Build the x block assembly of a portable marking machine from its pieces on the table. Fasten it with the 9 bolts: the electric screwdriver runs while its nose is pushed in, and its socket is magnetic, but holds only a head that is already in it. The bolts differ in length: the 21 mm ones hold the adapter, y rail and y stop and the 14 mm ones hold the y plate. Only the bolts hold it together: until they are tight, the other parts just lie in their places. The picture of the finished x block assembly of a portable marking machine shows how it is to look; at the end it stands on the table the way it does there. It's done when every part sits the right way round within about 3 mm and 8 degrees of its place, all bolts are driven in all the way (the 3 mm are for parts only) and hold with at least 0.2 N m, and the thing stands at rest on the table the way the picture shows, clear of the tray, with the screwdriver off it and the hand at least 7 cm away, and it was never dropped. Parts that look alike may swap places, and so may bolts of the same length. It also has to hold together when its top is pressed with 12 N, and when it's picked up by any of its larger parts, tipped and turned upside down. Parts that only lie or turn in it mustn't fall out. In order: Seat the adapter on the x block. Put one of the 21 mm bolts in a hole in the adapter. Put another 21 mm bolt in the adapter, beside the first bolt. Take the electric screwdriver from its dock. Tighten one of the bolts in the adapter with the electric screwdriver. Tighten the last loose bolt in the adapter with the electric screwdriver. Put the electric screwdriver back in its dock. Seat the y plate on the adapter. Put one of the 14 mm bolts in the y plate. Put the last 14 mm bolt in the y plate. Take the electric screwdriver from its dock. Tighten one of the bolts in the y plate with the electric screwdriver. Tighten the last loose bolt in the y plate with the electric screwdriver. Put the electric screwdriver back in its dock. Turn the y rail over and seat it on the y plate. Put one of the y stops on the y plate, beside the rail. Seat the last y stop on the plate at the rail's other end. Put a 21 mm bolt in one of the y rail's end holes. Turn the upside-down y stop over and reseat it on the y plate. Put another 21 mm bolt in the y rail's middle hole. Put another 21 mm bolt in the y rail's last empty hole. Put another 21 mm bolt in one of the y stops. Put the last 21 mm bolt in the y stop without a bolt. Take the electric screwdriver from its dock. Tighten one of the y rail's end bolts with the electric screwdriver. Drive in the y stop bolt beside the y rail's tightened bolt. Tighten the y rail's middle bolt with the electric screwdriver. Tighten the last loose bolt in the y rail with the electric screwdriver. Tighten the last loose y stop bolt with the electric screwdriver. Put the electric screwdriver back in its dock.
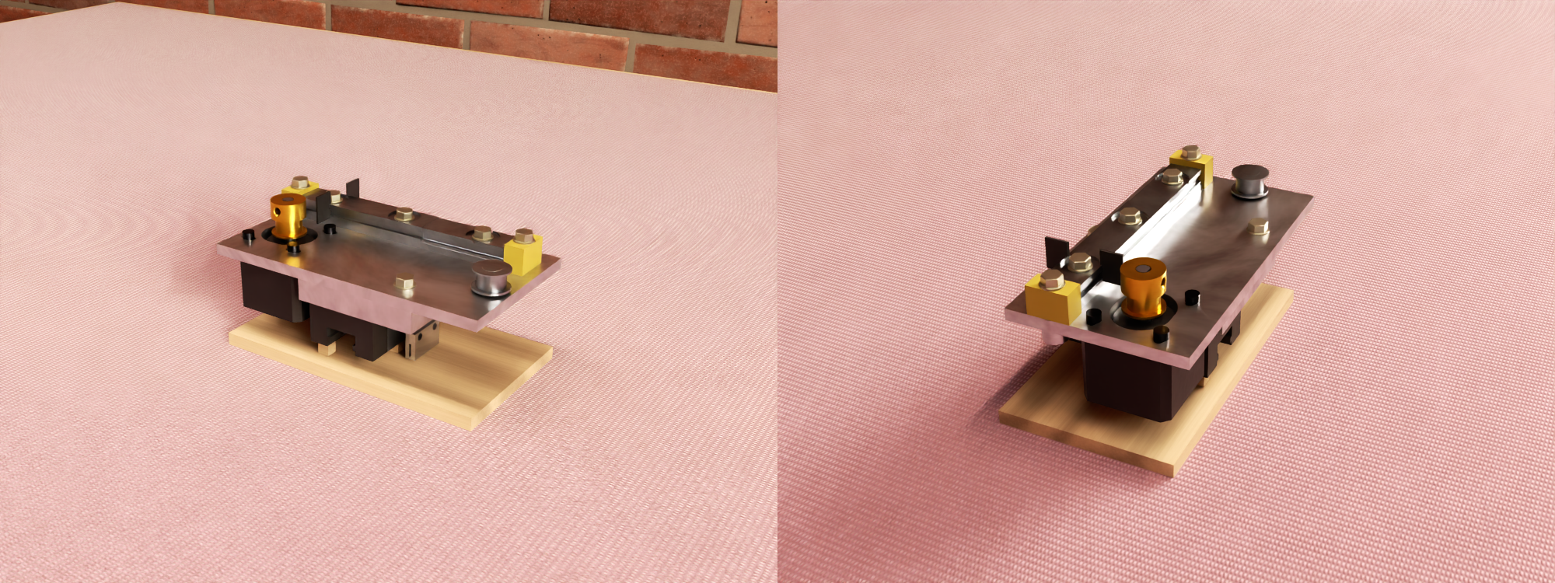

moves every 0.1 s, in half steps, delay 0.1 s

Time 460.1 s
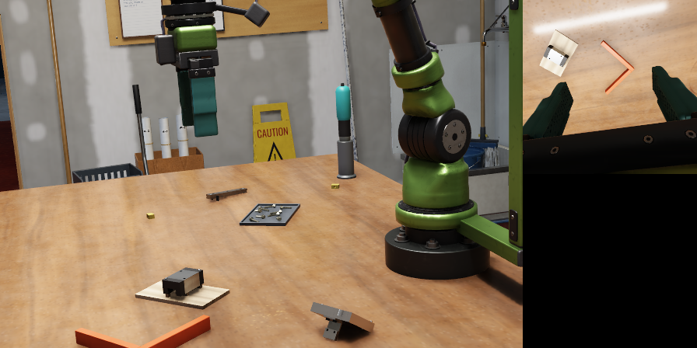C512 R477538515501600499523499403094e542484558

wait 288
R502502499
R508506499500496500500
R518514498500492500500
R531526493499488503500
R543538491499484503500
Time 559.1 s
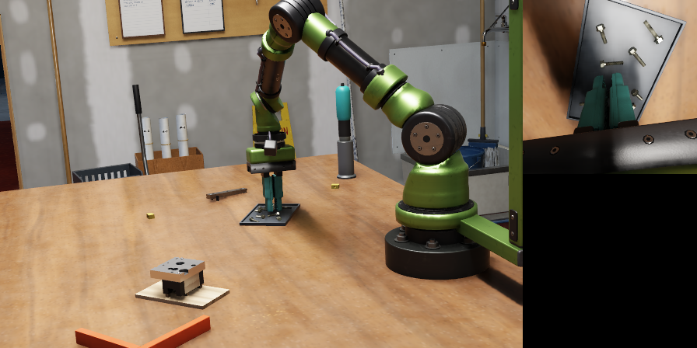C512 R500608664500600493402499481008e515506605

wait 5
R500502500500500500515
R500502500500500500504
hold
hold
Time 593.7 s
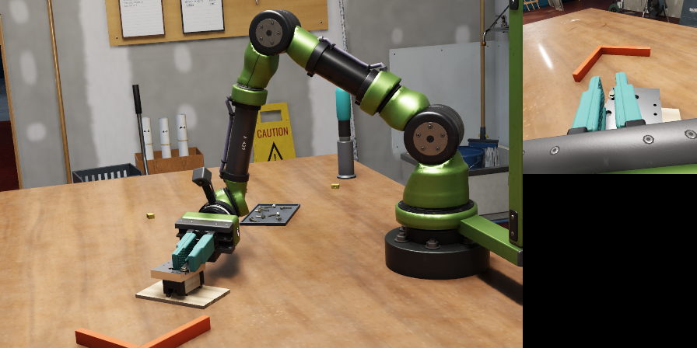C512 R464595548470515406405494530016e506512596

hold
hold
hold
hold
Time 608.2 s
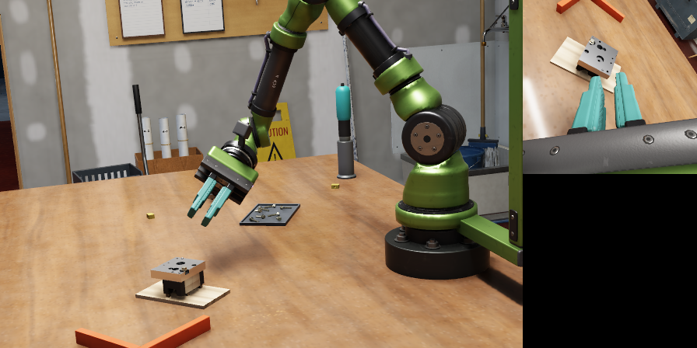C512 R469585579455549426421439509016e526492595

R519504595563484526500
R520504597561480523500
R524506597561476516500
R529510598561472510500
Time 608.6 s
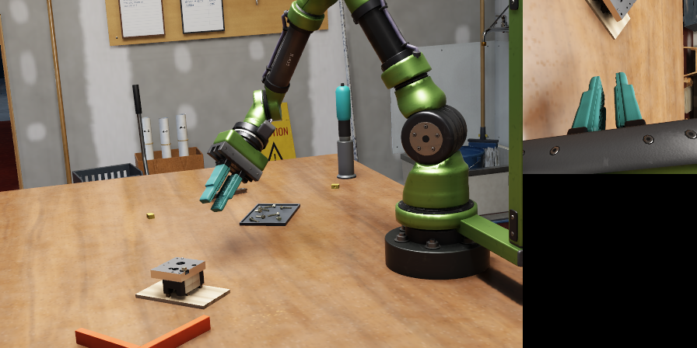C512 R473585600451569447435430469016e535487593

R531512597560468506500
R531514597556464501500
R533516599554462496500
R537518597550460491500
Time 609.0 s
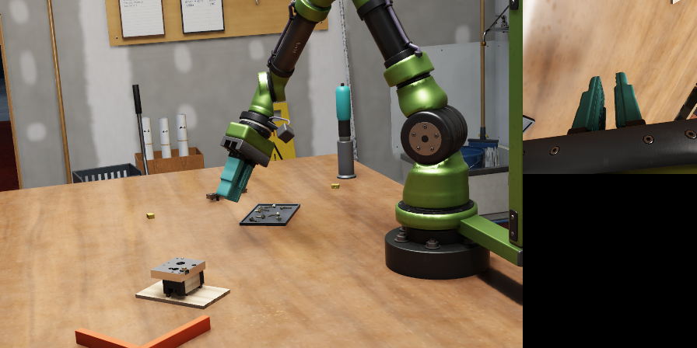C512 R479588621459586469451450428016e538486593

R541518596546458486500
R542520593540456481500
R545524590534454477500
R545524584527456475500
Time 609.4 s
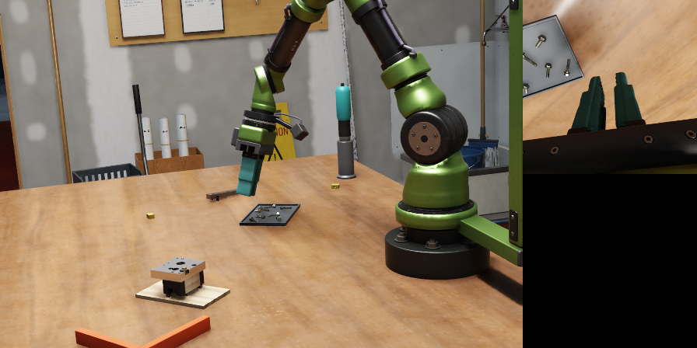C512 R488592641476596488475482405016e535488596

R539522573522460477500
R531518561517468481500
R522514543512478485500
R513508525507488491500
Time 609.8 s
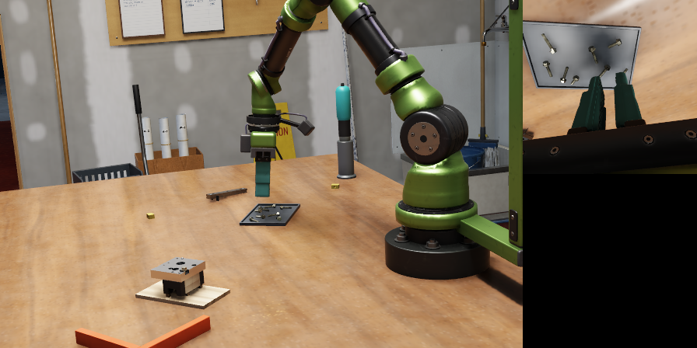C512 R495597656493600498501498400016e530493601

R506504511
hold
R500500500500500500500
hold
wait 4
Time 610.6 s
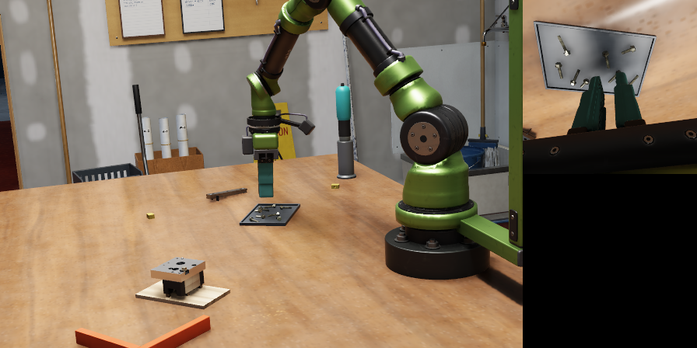C512 R497597658496600500504500400016e529494602

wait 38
R503502501
R507506502
R513514502
R517522500
R522528501
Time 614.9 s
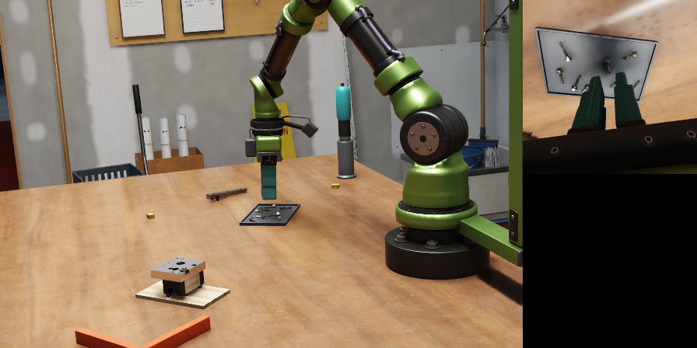C512 R499599658496600500504500400016e529494603

R526530501
R524530502
R517528500
R509522501
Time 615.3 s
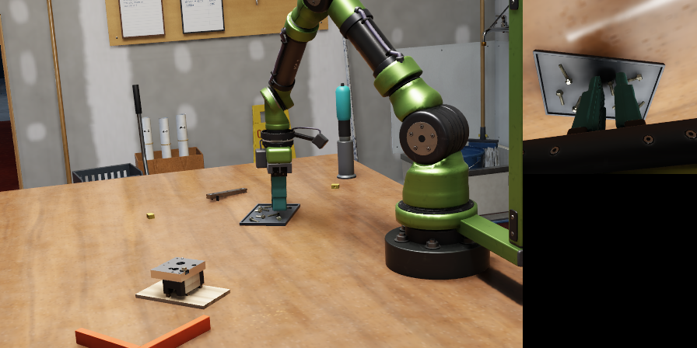C512 R503606658496600500504500400016e529495606

R504516501
R501512502
R500508500
hold
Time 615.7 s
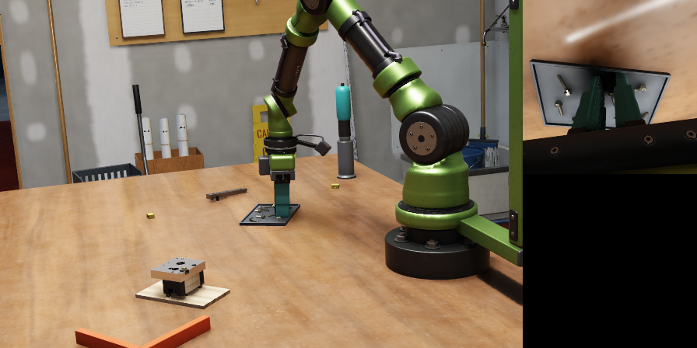C512 R504609659496600500504500400016e529497608

R499504498500500500484
hold
hold
hold
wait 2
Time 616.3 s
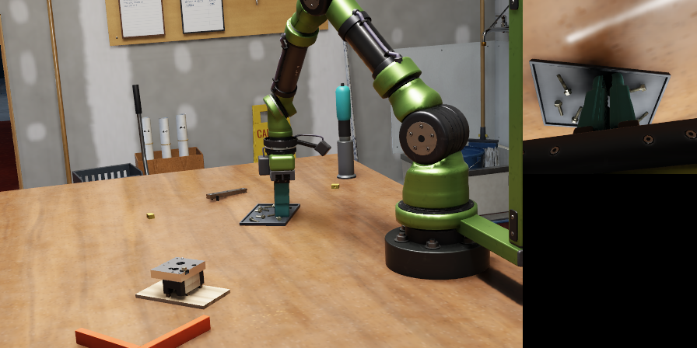C512 R504609658496600500504500400008e528497607

hold
hold
hold
R500504500
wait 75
R500496500
R501484497
R498470490501496497500
R493460481504490494500
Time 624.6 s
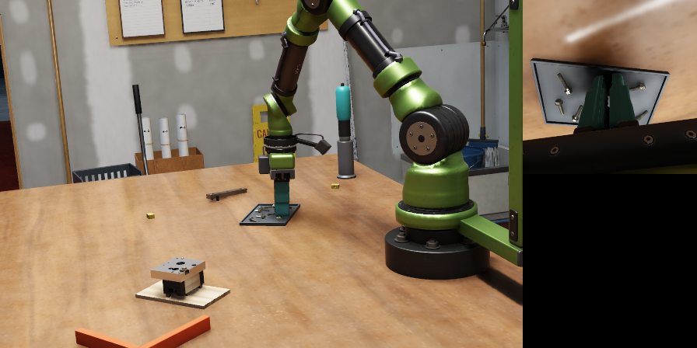C512 R504608658496600500504500400008e529496607

R482456468509482488500
R475456454513476483500
R468462441515470478500
R464470430519464476500
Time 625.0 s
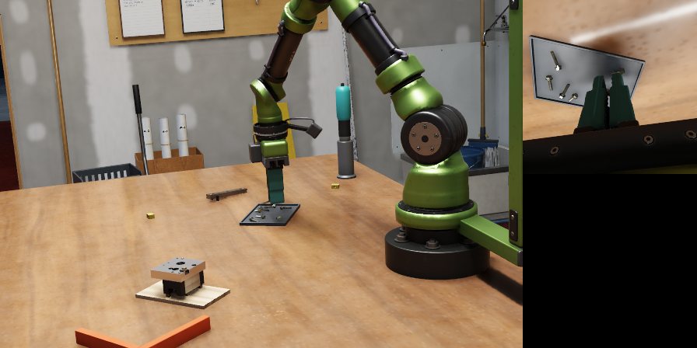C512 R501599652503600506516505401008e530491597

R462474424521462475500
R460476423523460475500
R461480422522460473500
R461482421523462475500
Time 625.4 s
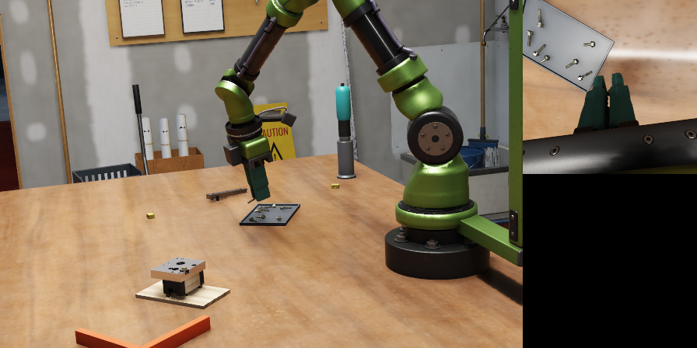C512 R494593636517596524544514411008e528488582

R460482419523462477500
R460482419526462478500
R462484418526462478500e488514430
R464488417526462478500
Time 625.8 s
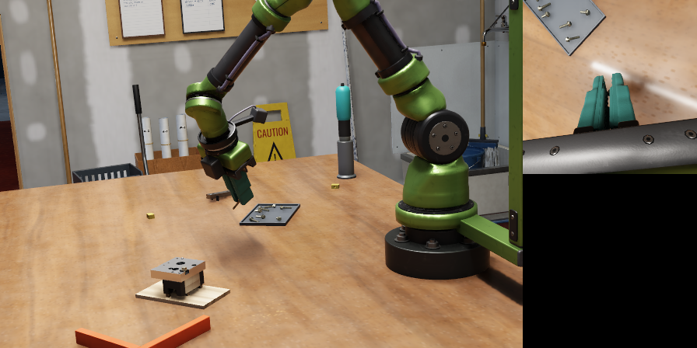C512 R485589619523586546570518431008e526489568

R466488417527464480500
R466490417529464481500
R465494415530464483500
R467496414530464483500
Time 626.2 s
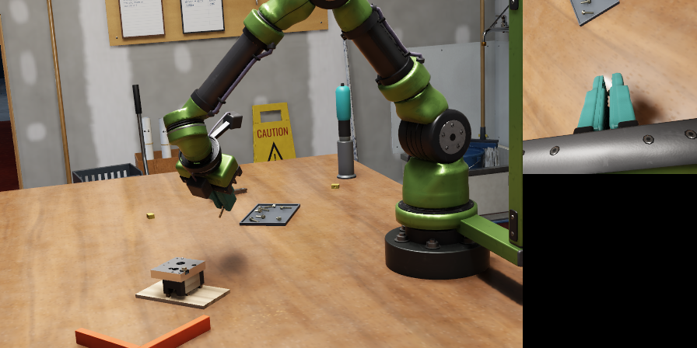C512 R478586601519570568588518457008e524493553

R469496413530464483500
R470496411533466484500
R470496411533466486500
R468498412534466488500
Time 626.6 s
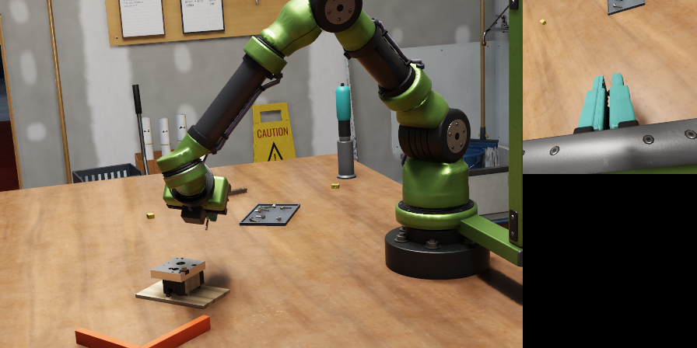C512 R472585582506551586598513485008e523501538

R471502413533468490500
R476508415533470490500
R478512433527474492500
R480514456521480494500
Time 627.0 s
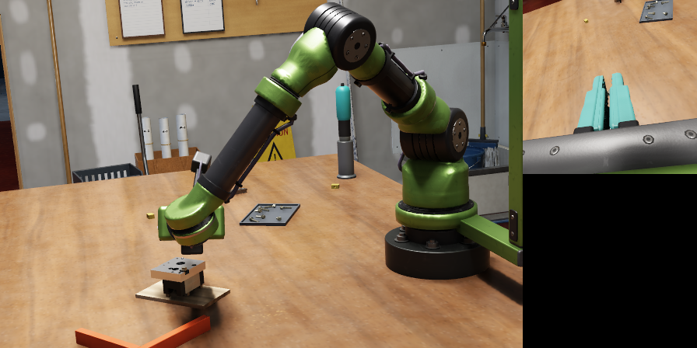C512 R466585564488528595599505511008e525513523

R483514483514488497500
R487516500508494499500
R493514509
R496512508502498499500
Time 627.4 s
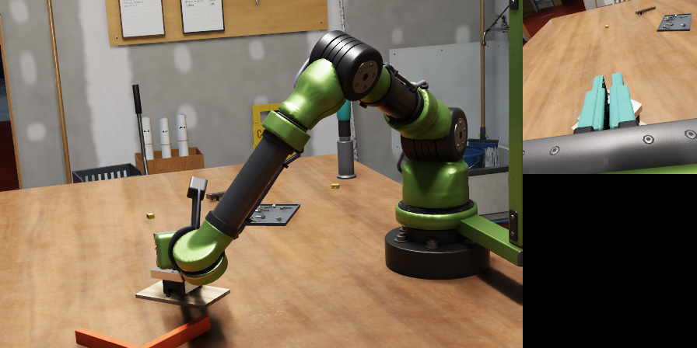C512 R462588558479518596598501522008e526521517

R499510504
R499508503
hold
hold
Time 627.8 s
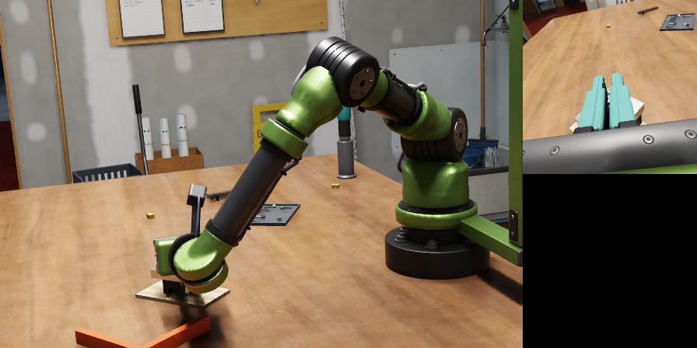C512 R462591559478517596597500523008e525523517

hold
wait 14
R498502501498500501500
hold
R498504501
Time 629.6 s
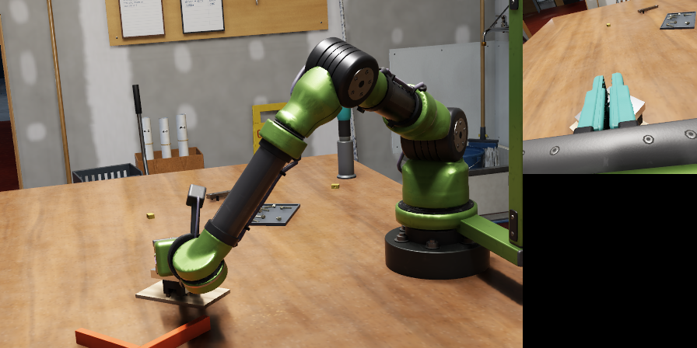C512 R461591560478517596597501523008e524523517

R498506501
R500506500
R500506500
R500506500
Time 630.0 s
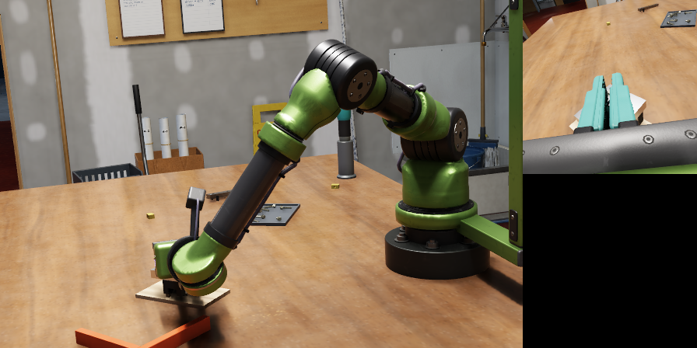C512 R461592560478517596597501523008e524523517

R500506500
R500504500
R500504500
hold
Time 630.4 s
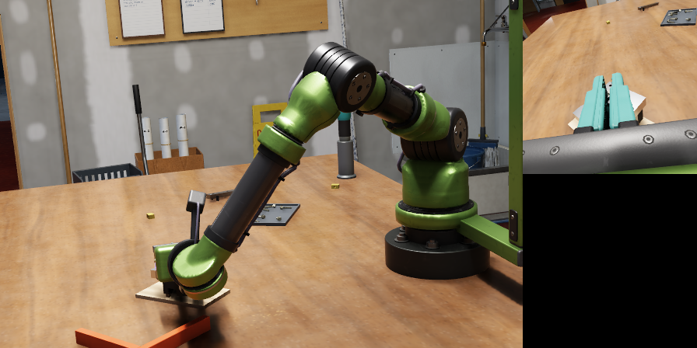C512 R461593560478517596597501523008e524524517

hold
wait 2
Re506504494
hold
hold
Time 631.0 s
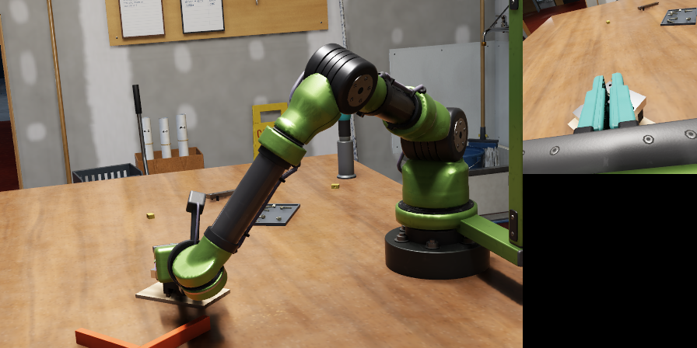C512 R461593560478517596597501522008e524525516

R500502500
R500504500
R500504500
hold
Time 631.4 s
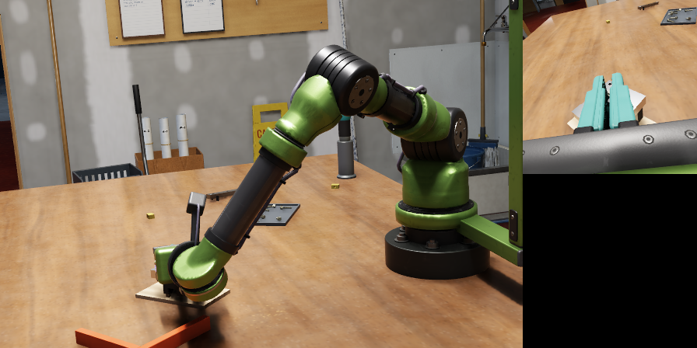C512 R461594560478517596597501523008e524525516

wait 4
R500500500500500500515
R500500500500500500508
hold
hold
hold
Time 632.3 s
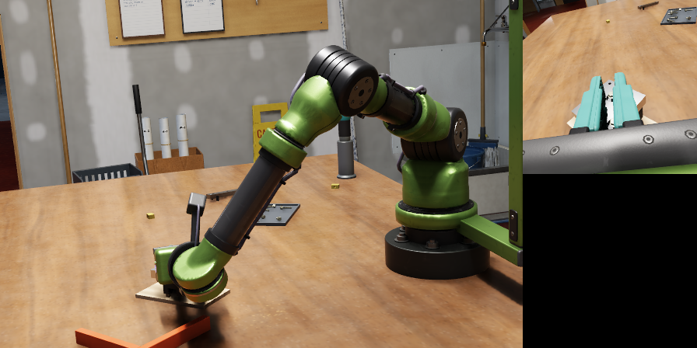C512 R461594560478518596597501523021e524525516

hold
hold
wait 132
R501494497
R502488495
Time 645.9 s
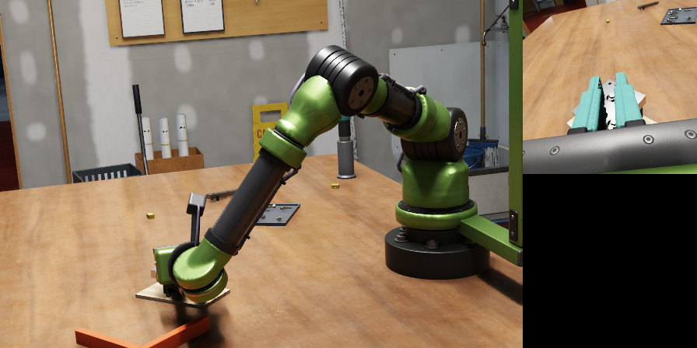C512 R461594560478518596597501523016e524525516

R502476495498502501500
R503464497497502499500
R502452510497504497500
R499446526494508496500
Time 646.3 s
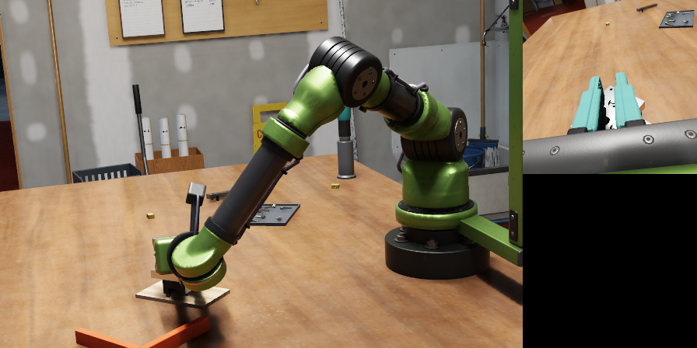C512 R462589559478519596598501522016e526522516

R496446548492510495500
R493450568489512493500
R493454581489514493500
R496456584489514493500
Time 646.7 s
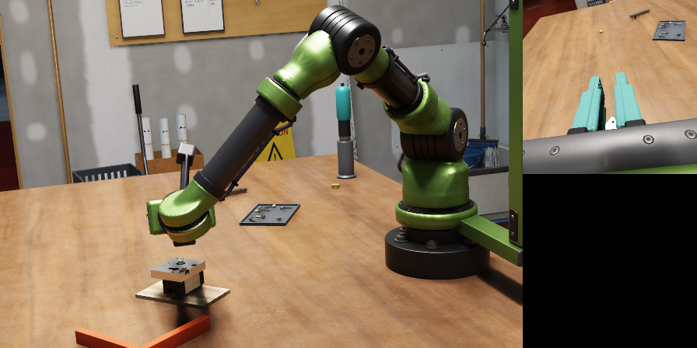C512 R461578568486525596599498515016e526511524

R497458586489512493500
R498464588489512493534
R502468593488512496500
R507472595488512496500
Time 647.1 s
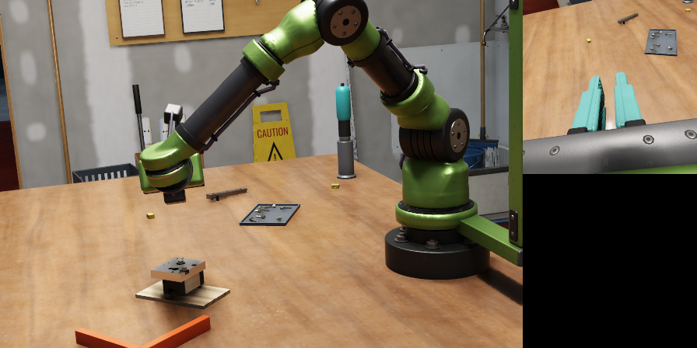C512 R460569586496534594600494506016e524503535

R511474596489512498500
R515476595489512498500
R517480594489510498500
R517482594490510497500
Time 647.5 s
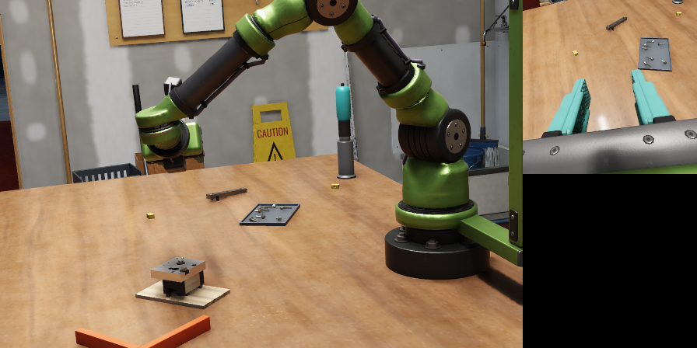C512 R462564607506542591600492498050e523497546

R519482595491510499500
R523484594489510500500
R529488594490510502500
R534492594492510501500
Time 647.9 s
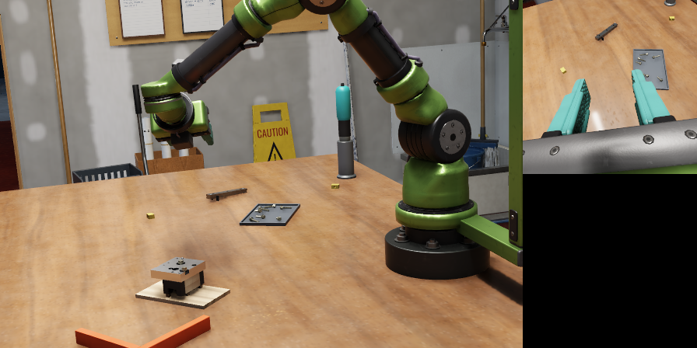C512 R466560627513549586599490491050e523493556

R536494593492508501500
R537492591492508501500
R538494588492508503500
R540496588492508503500
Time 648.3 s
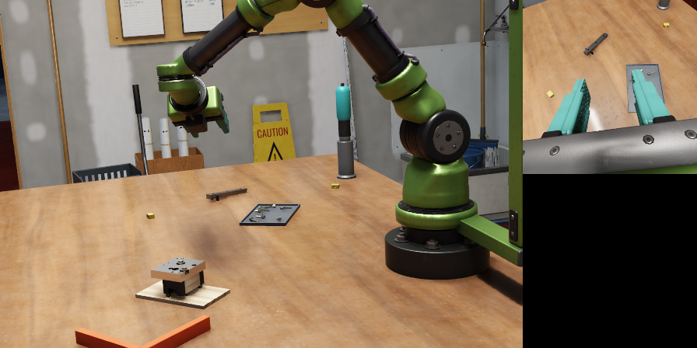C512 R473559647518554582598490485050e523492566

R544500588492508503500
R548502587495508504500
R550506586495508504500
R551510584495508504500
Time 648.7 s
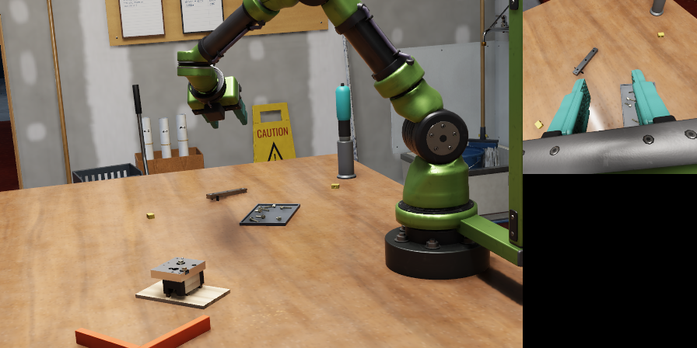C512 R482558666522559578597491479050e523491575

R554510580497506503500
R556510580497506503500
R557512577497508503500
R561514576497508503500
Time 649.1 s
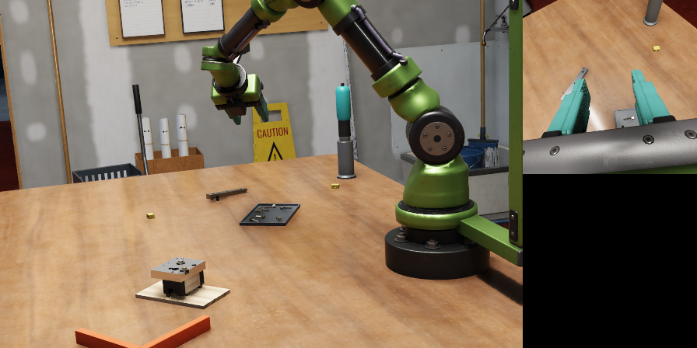C512 R494561684524562575596493474050e522492584

R564516573498506505500
R568514571499506504500
R569516569499506504500
R570518566499506504500
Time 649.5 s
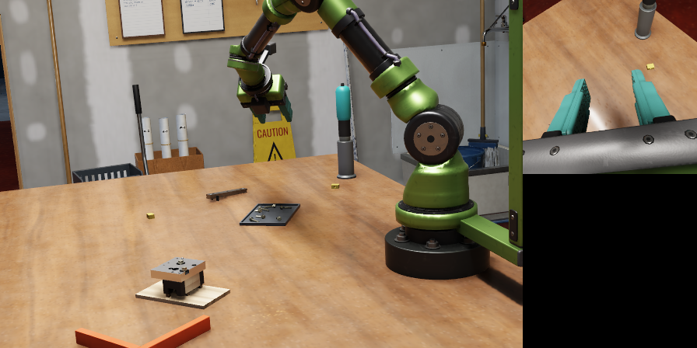C512 R507564700527564572595495469050e523494595

R570524564501506504500
R571532562501506502500
R574536558501506502500
R575536556501506504500
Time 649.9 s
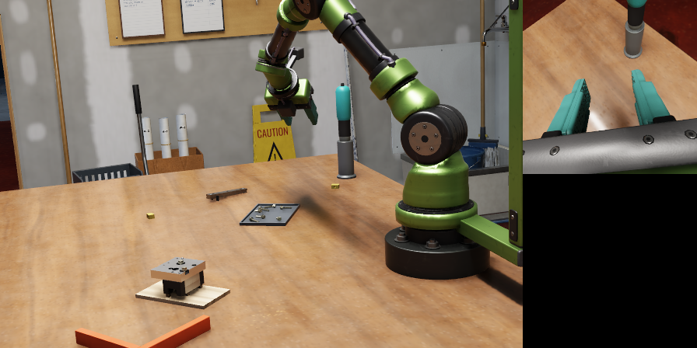C512 R522569714528565571593498465050e525498605

R569534550501506504500
R560528542e503526537
R543520531501502502500
R528512520
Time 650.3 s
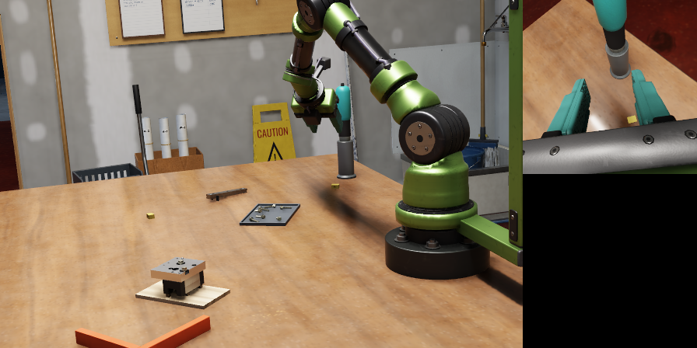C512 R537576725530565570592500461050e527503615

R514506510
R503502503500502500500
hold
R500500500
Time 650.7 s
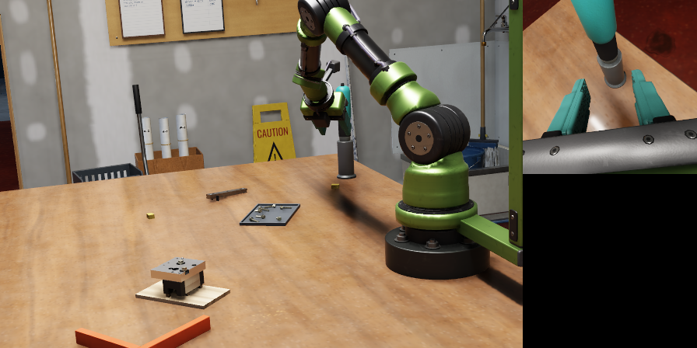C512 R541578727530565570592501460050e528505618

hold
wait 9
R501502504e492506501
R505504509
R509508520
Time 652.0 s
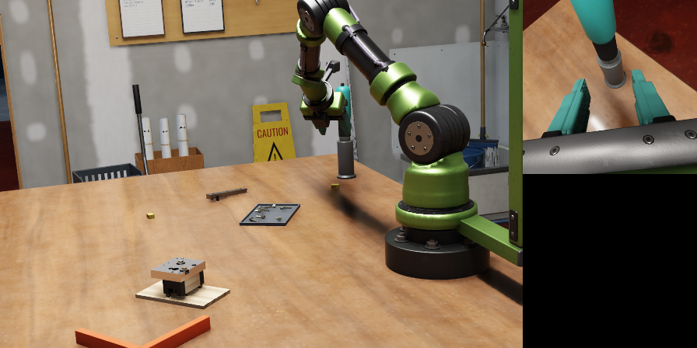C512 R541578728531565570591501459050e527505618

R513510529e500522523
R515512537
R517510543e505530530
R519508540e501532527
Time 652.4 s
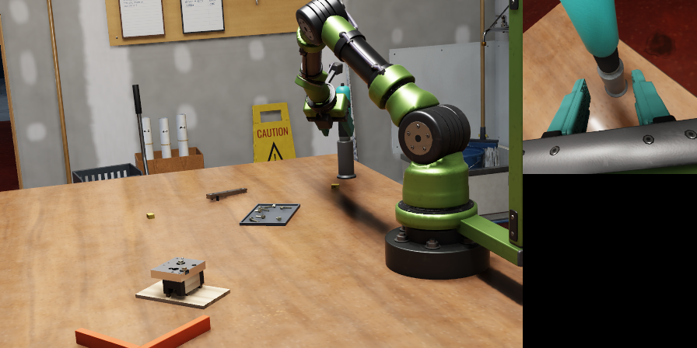C512 R543580733531565570591500459050e528509623

R516506533e495530521
R511502524502498499500
R506500517e493518509
R503500509
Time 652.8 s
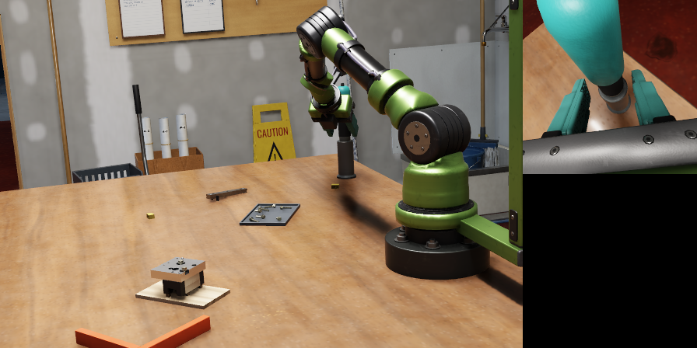C512 R546581741530565570592500460050e528515628

hold
hold
R500500500500500500460
R500500500500500500460
R500500500500500500460
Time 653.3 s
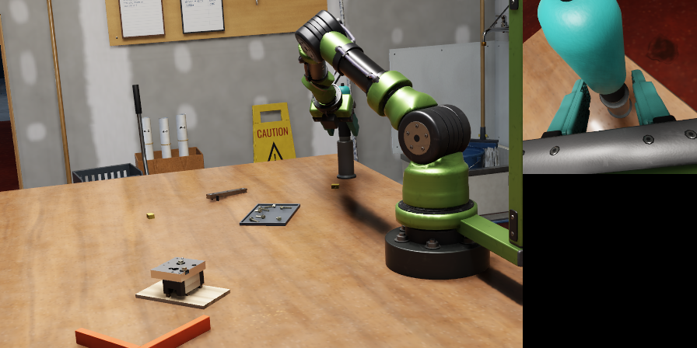C512 R547581742530564570592501460050e527517628

hold
R500500500500500500460
R498500501500500500470
hold
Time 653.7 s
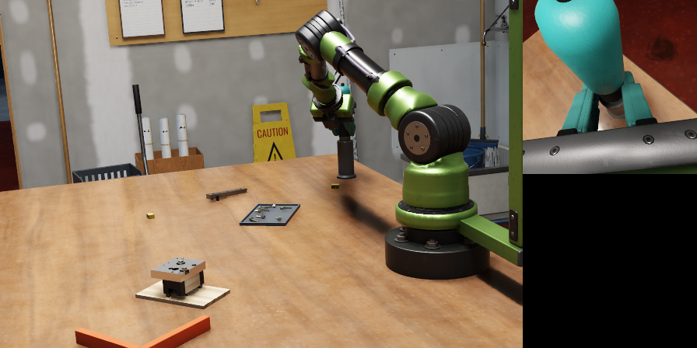C512 R547581742531564570592500460030e527517628

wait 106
R498492501
R500482500
R500464500e501486491
R500448500
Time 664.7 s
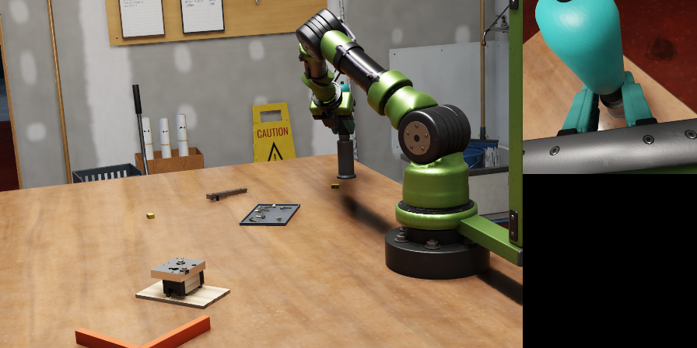C512 R547579742530565570592500460030e527516628

R498438501
R501432502
R503434501
R499438498
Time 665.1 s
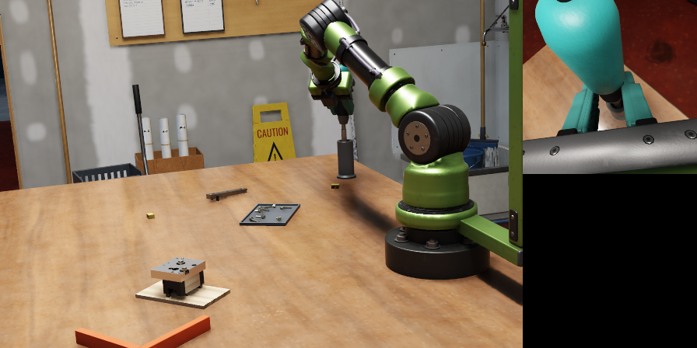C512 R547567742530565570592500460030e529512626

R495448493501500502500
R487456488499500503500
R472470474496502506500e491486480
R457484462492502507500
